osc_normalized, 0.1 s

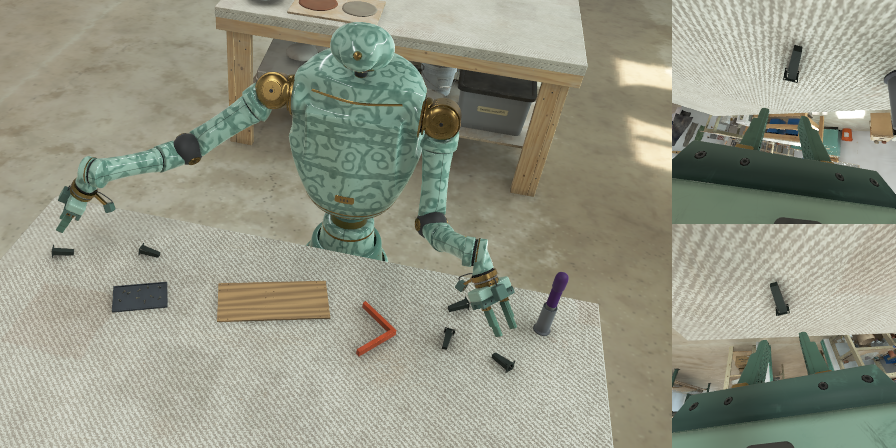R 457 -753 125, 17 -52 -84, 95 32 0, 42. L 510 499 123, 50 54 -68, -73 68 0, 42. Base. Camera 1775 235 1441, -75 -12 -65, -21 97 7

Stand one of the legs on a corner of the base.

[0.002, -0.001, -0.022, 0.000, 0.000, 0.000, 0.24, 0.003, -0.001, -0.021, 0.000, 0.000, 0.000, 0.24, 0.000, 0.000, 0.000]
